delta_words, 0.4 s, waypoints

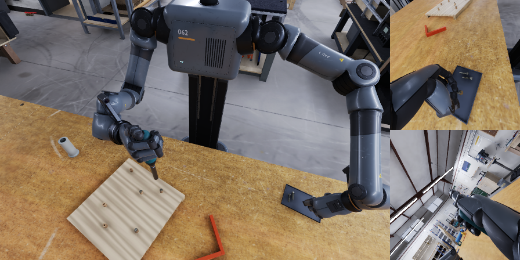R -55 341 274, 97 -23 7, 5 -13 -99, 0, tips 69 94 79, 24 43 83, 6 39 78, -12 33 71. L 469 736 267, 19 91 38, 90 -32 31, 0, tips 17 -39 107, 24 -52 109, 6 -44 69, -13 -41 62. Base. Camera 1542, 1 76 65, 100 -2 0

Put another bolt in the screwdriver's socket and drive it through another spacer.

R right 7 up 11 near 2 tipaway 0t497502501i500499494m500501495r500502495 L left 22 up 8 away 2 tipaway 5 ccw 11 tipright 8t502497499i500503498m500500500r500500499 B500500499
